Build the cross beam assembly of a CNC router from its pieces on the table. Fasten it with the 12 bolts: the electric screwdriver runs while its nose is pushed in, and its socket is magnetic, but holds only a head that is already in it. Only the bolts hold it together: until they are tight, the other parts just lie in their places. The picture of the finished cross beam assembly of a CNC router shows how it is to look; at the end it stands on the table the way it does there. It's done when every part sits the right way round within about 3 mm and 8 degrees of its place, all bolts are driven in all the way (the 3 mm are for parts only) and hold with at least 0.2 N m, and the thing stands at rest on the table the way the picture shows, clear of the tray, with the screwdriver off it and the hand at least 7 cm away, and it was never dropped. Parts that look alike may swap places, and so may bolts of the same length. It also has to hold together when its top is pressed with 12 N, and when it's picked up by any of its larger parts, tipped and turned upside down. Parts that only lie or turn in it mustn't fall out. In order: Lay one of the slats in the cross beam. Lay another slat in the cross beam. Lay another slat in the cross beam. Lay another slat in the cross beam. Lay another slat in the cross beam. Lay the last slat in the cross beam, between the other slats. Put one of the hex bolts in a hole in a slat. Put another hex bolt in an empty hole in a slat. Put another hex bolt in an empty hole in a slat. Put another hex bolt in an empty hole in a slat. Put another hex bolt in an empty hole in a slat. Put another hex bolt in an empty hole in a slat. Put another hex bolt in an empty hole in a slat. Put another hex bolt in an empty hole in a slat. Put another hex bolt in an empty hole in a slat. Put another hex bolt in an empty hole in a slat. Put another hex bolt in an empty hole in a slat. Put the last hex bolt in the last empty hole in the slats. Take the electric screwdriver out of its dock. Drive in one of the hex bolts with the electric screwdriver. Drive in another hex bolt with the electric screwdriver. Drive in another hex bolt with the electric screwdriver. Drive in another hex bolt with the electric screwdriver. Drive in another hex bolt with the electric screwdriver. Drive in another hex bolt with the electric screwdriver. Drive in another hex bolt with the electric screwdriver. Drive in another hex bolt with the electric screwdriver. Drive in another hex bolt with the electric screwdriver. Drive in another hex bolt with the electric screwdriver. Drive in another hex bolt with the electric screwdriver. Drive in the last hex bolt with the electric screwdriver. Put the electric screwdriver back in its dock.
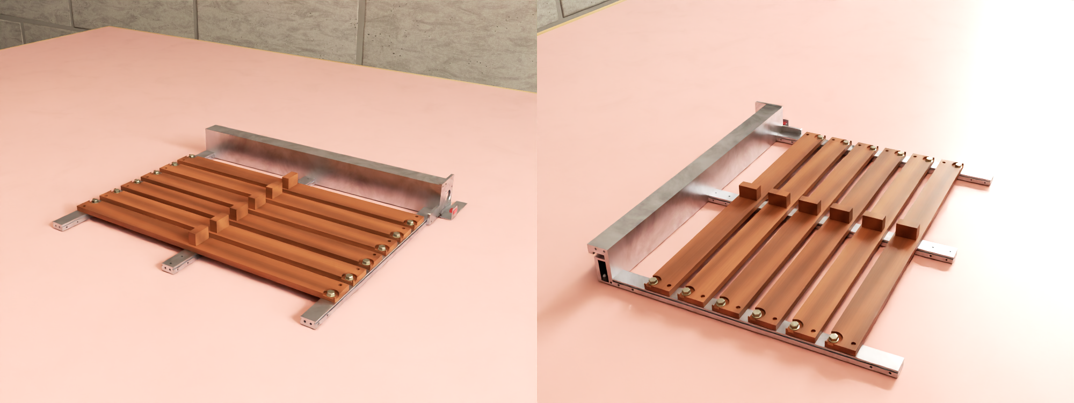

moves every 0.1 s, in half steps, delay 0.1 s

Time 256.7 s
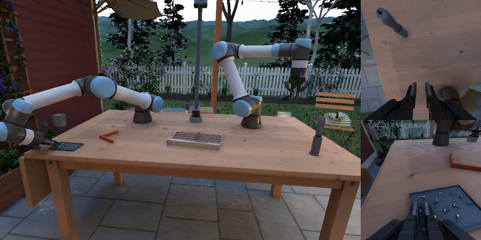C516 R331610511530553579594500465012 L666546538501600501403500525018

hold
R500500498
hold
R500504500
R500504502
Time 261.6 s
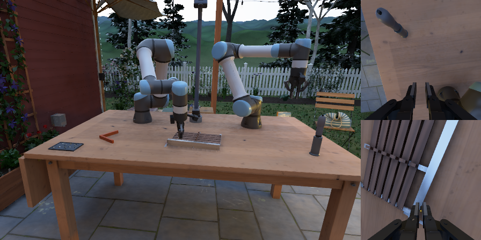C516 R505599513502597524510524403006 L666546538501600501403500525018

R608500498485520509500
R606500499485520509500
R606498501485520509500
R604498501485520507500
R602500503485518507500
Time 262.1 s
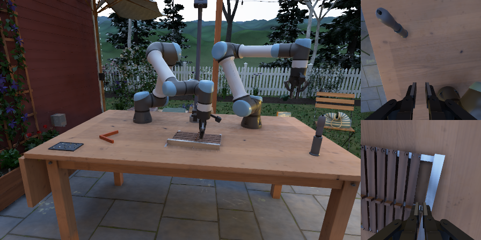C516 R537598513496599511488510401006 L666546538501600501403500525018

R596508502487518507500
R586516502489514504500
R561524501492510501500
R541528501494506501500
R520526498
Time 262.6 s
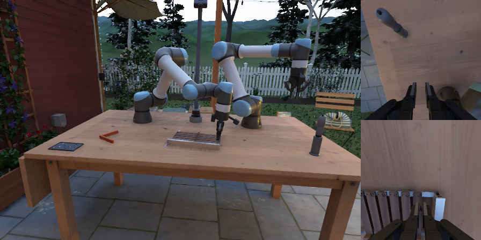C516 R557603514492600503476501403006 L666546538501600501403500525018

R507518497
hold
hold
hold
hold
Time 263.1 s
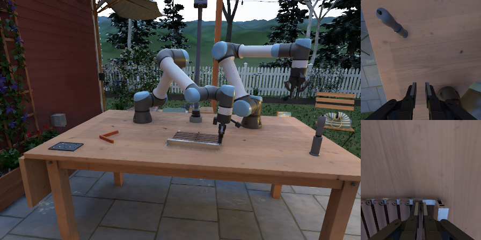C516 R558605513492600502476500403006 L666546538501600501403500525018

R500500500
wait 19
R500504500
R502508502502500500500
R502510502
R502506500
hold
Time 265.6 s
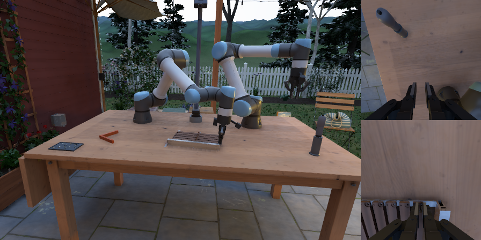C516 R558607514492600503476501403006 L666546538501600501403500525018

R502502500
R502504500
R502506500
R500506500
R500506500
